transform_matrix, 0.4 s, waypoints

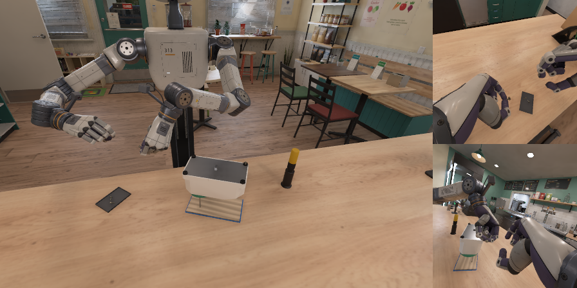R 546 -266 316, 13 69 -71, 65 48 59, 13, tips 17 27 107, 17 67 108, 7 43 75, -10 40 66, -21 39 60. L 549 -184 270, -39 -53 -75, -92 21 34, 0, tips 18 -39 106, 19 -52 107, 6 -45 64, -10 -43 57, -22 -41 52. Base. Camera 1192 -97 687, -81 22 -55, 25 97 2
right matrix: -0.752 0.646 0.132 0.546 0.537 0.483 0.692 -0.266 0.383 0.591 -0.710 0.316; gripper: 0.013; thumb: 0.017 0.027 0.107; index: 0.017 0.067 0.108; middle: 0.007 0.043 0.075; ring: -0.010 0.040 0.066; little: -0.021 0.039 0.060
left matrix: 0.023 -0.919 -0.395 0.549 -0.825 0.206 -0.527 -0.184 0.565 0.338 -0.753 0.270; gripper: 0.000; thumb: 0.018 -0.039 0.106; index: 0.019 -0.052 0.107; middle: 0.006 -0.045 0.064; ring: -0.010 -0.043 0.057; little: -0.022 -0.041 0.052
base: 0.000 0.000 0.000

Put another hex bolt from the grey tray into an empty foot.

right matrix: -0.752 0.646 0.133 0.546 0.538 0.483 0.691 -0.264 0.382 0.591 -0.711 0.314; index: 0.017 0.066 0.108; ring: -0.010 0.040 0.065; little: -0.021 0.039 0.059
left matrix: -0.084 -0.827 -0.556 0.542 -0.658 0.465 -0.592 -0.242 0.748 0.317 -0.583 0.286; thumb: 0.018 -0.042 0.104; index: 0.020 -0.049 0.106; little: -0.021 -0.041 0.052
